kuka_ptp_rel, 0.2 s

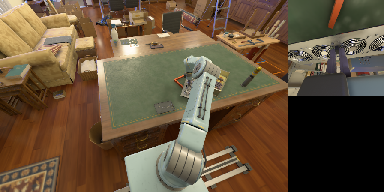R joints 44 69 22 55 -61 77 -86, 587 -426 840, -18 -18 -97, 74 -67 -1, 7. Torso joints 541. Base. Camera 14 161 1525, 62 -20 -76, -30 -95 0

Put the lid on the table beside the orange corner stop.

PTP_REL {A1 1.24, A2 3.59, A3 -0.99, A4 -5.60, A5 0.85, A6 1.34, A7 -1.33}
GRIP(0.0)
